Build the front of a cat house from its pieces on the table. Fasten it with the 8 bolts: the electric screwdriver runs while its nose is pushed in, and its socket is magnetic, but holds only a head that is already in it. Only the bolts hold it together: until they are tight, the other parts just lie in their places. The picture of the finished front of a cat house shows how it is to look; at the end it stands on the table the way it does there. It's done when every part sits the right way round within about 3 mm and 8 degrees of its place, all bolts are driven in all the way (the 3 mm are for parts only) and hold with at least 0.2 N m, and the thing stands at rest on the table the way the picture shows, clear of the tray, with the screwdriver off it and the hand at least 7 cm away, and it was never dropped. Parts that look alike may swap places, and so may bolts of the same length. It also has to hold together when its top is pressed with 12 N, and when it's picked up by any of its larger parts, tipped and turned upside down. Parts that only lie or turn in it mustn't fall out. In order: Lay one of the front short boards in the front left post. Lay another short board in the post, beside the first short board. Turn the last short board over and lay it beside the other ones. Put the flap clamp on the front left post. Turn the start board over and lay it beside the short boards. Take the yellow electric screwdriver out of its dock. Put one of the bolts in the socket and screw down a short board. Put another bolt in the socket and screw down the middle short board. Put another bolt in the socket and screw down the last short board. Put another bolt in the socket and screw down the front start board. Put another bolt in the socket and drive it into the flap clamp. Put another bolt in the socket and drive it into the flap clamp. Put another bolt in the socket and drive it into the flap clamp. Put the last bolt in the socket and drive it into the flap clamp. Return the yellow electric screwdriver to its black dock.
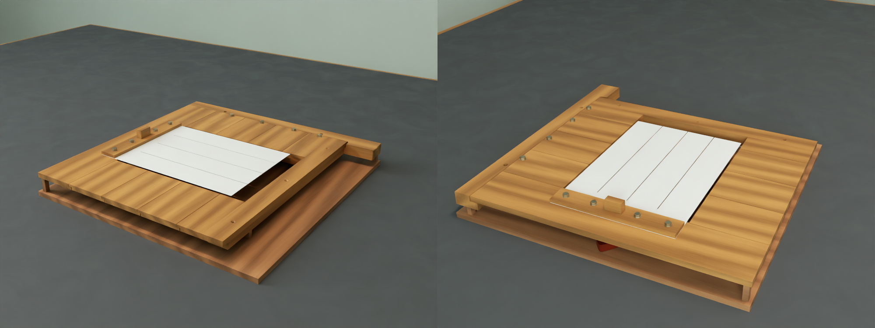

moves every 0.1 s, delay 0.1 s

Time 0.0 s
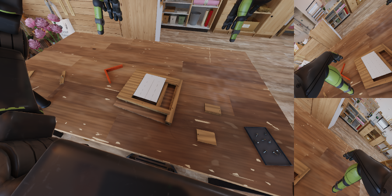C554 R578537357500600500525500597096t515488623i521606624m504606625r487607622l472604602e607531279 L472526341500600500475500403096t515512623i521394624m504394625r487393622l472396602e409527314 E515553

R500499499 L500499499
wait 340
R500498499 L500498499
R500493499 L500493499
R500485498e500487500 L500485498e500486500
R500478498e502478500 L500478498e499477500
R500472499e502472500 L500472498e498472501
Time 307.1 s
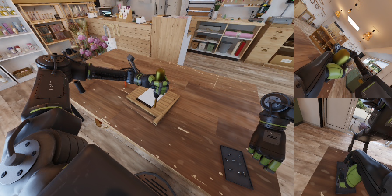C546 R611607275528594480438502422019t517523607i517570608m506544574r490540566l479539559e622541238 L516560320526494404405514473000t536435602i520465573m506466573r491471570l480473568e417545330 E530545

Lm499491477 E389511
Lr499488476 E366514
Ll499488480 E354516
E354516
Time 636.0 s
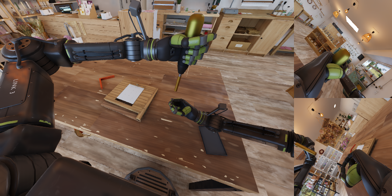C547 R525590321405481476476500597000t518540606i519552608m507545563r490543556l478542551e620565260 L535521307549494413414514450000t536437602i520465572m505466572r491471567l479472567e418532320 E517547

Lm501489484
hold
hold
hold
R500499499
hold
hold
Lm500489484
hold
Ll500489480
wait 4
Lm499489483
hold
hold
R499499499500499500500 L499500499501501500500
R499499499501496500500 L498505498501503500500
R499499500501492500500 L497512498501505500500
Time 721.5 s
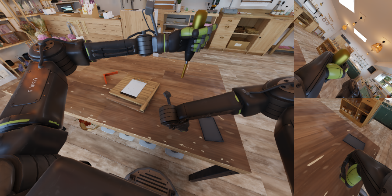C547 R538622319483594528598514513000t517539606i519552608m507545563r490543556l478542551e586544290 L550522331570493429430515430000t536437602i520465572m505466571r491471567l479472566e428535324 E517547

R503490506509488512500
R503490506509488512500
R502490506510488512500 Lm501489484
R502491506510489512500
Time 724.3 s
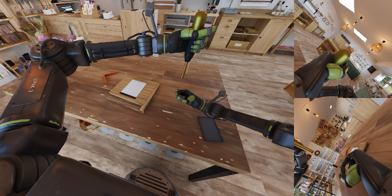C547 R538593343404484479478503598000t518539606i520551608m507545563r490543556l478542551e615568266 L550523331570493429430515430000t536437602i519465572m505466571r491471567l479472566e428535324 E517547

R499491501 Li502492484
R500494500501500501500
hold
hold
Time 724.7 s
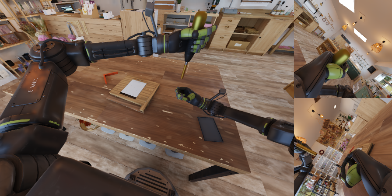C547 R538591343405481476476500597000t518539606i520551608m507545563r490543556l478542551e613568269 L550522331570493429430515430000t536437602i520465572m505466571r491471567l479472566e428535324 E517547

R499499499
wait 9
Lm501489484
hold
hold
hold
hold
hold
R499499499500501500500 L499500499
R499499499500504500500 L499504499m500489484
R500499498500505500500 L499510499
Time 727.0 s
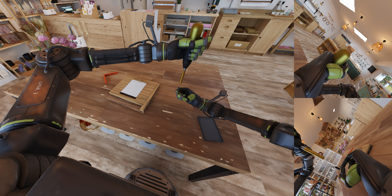C547 R538591343404481481481500598000t518539606i520551608m507545563r490543556l478542551e614569267 L550531332570493429430515430000t536437602i519465572m506466571r491471567l479472566e428541326 E517547

L499520498
L499513498
L500506498
L500502498
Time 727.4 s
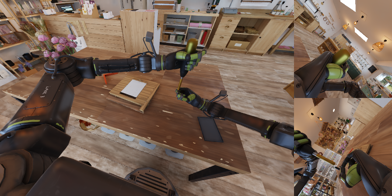C547 R538591343404481481481500598000t518539606i520551608m507545563r490543556l478542551e614569266 L550541331570493429430515430000t536437602i519465572m505466572r491471567l479472566e428548326 E517547

Lm500489484
L499499499
hold
hold
hold
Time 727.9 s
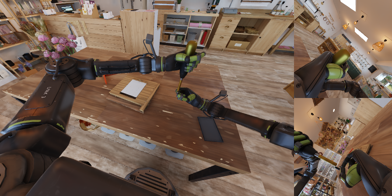C547 R538591343404481481481500598000t518539606i520551608m507545563r490543556l478542551e614569266 L550542332570493429430515430000t536437602i520465572m505466572r491471567l479472566e428549326 E517547

Li502492484
L500498498
hold
hold
hold
Lm501489484r498486488
hold
hold
Lm500489484
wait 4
R499497499
R499495499
R499494499
R499493499
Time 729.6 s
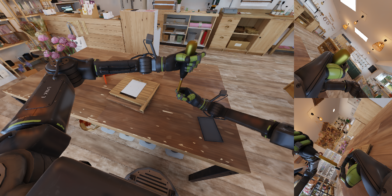C547 R537590343404481481481500598000t518539606i520551608m507545563r490543556l478542551e615569266 L550542331570493429430515430000t536437602i520465572m506466572r491471567l479472566e428549326 E517547

R499494499 Li501492484
R499495498
hold
R500497499
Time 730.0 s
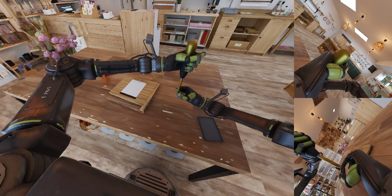C547 R537588343404481481481500598000t518539606i520551608m507545563r490543556l478542551e615568266 L550542331570493429430515430000t536437602i519465572m506466572r491471567l479472566e428549326 E517547

hold
hold
R499498499500497500500 Lm499489484l499489482
R499498499500492500500
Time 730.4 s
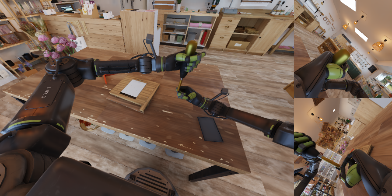C547 R538588343404481481481500598000t518540606i520552608m507545563r490543556l478542551e615568266 L550542331570493429430515430000t536437602i519465572m506466572r491471567l479472566e428549326 E517547

R498498500501489500500
R498498500500489499500
R499498499500495500500
R500498498500505500500 Ll500489481
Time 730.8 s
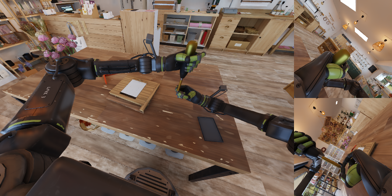C547 R537588343407481468468500595000t518539606i520552608m507545563r490543556l478542551e611566271 L550542331570493429430514430000t536437602i519465571m505466572r491470567l478472567e428549326 E517547

R500498498500513500500 Lm500489484
R501498497500516500500
R500498497500516500500
R500499498500516500500 Lm501489483r498486487
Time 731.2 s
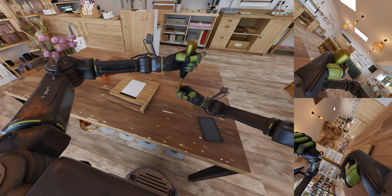C547 R537587343404481482481500598000t518539606i520552608m507545563r490543556l478542551e615568266 L550542331570493429430515430000t536437602i519465571m505466572r491470567l479472567e428549326 E517547

hold
R499499499500497500500 Li502491485
R499498500501488500500 Lr499486487
R499498501500486500500 Ll499490480
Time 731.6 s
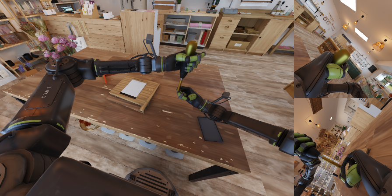C547 R537587344402481493492500600000t518539606i520552608m507545563r490543556l478542551e618570262 L550542332570493429430514430000t536437602i520465571m506466572r491471567l479472567e428549326 E517547

R499498500500489499500
hold
hold
hold
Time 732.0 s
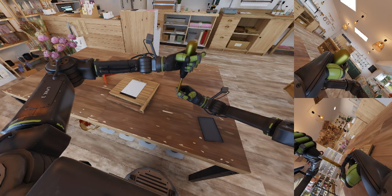C547 R537587343404481478478500597000t518539606i520552608m507545563r490543556l478542551e615567267 L550542331570493429430515430000t536437603i520465571m506466572r491471567l478472566e428549326 E517547

Lm500489483
Re500511497 Ll500489480
hold
hold
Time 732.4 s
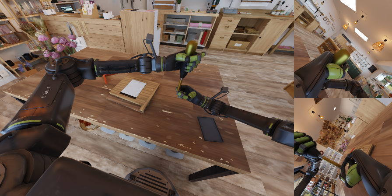C547 R537587343404482478477499597000t518539606i520552608m507545563r490543556l478542551e615568266 L550542331570493429430515430000t536437603i520465571m506466572r491471567l478472566e428549326 E517547

hold
R499499499
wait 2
Li501491486
hold
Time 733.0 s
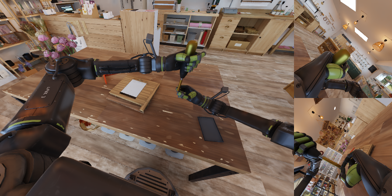C547 R537587343404482478478500597000t518539606i520552608m507545563r490543556l478542551e615569266 L550542331570493429430514430000t536437603i520465571m506466572r491471567l479472566e428549326 E517547

R499500499 Lr498486487
R499502499500501500500e498498503
R499503498
R499503498500502500500e499498502
R500504499
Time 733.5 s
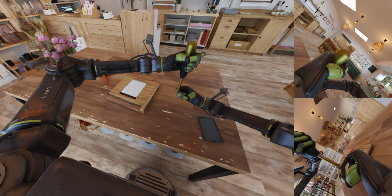C547 R537589343404481479479500598000t518539606i520552608m507545563r490543556l478542551e615569266 L550542331570493429430515430000t536437602i519465572m506466571r491471566l479472566e428549326 E517547

R501502499500501500500e499498503 Lm499489484
R500502499500501500500
hold
hold
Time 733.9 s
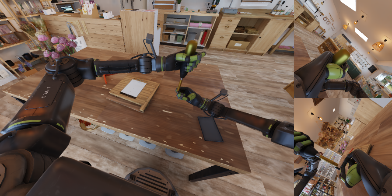C547 R537590343404481481481500598000t518539606i520552608m507545563r490543556l478542551e615568267 L550541331570493429430515430000t536437602i519465572m505466571r491471566l479472566e428549326 E517547

hold
Lm500489484l500489480
Lr498485488
hold
hold
Li502492485
hold
hold
hold
Lm501489484
hold
hold
hold
Li501492484
Lm500489484
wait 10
R500500499 L499496499
R500502500501502499500 L499487499
R501503501501504497500 L499476499
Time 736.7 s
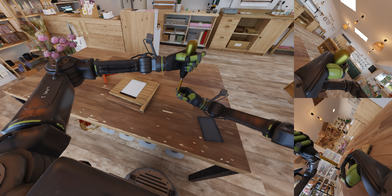C547 R538590343404481481481500598000t518539606i520552608m507545563r490543556l478542551e615568267 L550541331570493429430515430000t536437602i519465572m506466572r491471566l479472566e428548326 E517547

R504503504502507495500 L499464499m499489484
R506502507503510492500 L499458499
R507503508503512490500e507495492 L499464499
R509503509503513489500 L500475499i502491485m500489484
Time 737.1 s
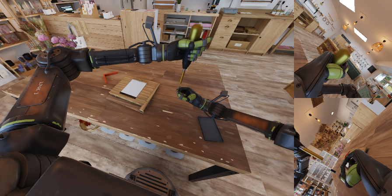C547 R539592346401489490491498600000t518539606i520552608m507545563r490543556l478542551e616568264 L550528332570493429430515430000t536437602i519465572m505466572r491471566l479472566e428539325 E517547

R510505508502513488500 L499488499
R512507507501513487500 L499495499
R513508505501512485500
R515509503501511485500
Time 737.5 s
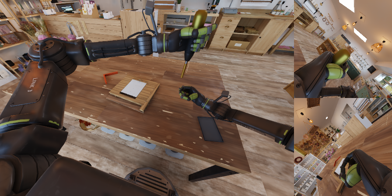C547 R544595351401506509509495599000t518539606i520552608m507545563r490543556l478542551e620567260 L550522332570493429430514430000t536437602i520465571m505466572r491471566l479472566e428535324 E517547

R516510501500511485500t500504498 Lr499486488
R516511500499510484500
R516511498498508484500
R516511497498507484500
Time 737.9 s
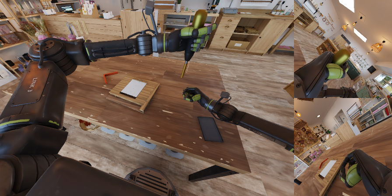C547 R551601352407529525523491597000t518539606i520552608m507545563r490543556l478542551e623568253 L550522332570493429430515430000t536437602i520465571m505466572r491470566l479472566e428535324 E517547

R518511495497507483500
R519512492497506483500
R520513490496505483500
R520514488495504482500 Lm501489484
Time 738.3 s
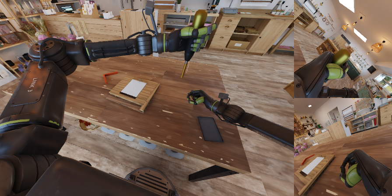C547 R560608351420551532530489595000t518539606i520552608m507545563r490543556l478542551e626567248 L550522332570493429430515430000t536437602i520465571m505466572r491470566l479472566e428535324 E517547

R520513486495503482500
R520513484494503483500 Li501491485
R520513483493502483500 Lm500489484r498486488
R521513481492501483500
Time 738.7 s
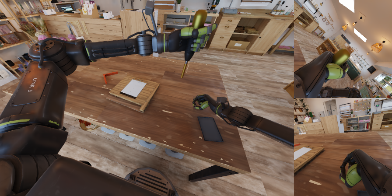C547 R569615345438572531533488594000t517539606i520552608m507545563r490543556l478542551e628562244 L550522332570493429430515430000t536437602i520465572m506466572r492470566l479472566e428535324 E517547

R521513479492500483500
R521513477492499483500
R519513476491499484500
R519513476490499484500
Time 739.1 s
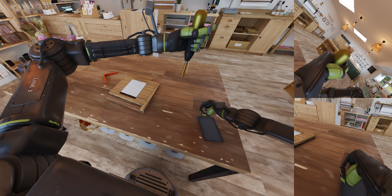C547 R580622336458588522530491595000t517539606i520552608m507545563r490543556l478542551e630557240 L550522332570493429430515430000t536437602i519465572m506466572r491470566l479472566e428535324 E517547

R518513476490498485500e501490497
R516514478492498487500
R512516483494498490500
R508518488495499494500
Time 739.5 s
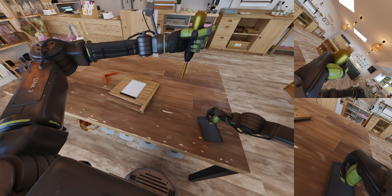C547 R589629326478597509527497596000t517539606i520552608m507545563r490543556l478542551e631554238 L550523332570493429430515430000t536437602i519465572m506466572r491470566l479472566e428535325 E517547

R503512495
R500507499
Rt501504498
hold
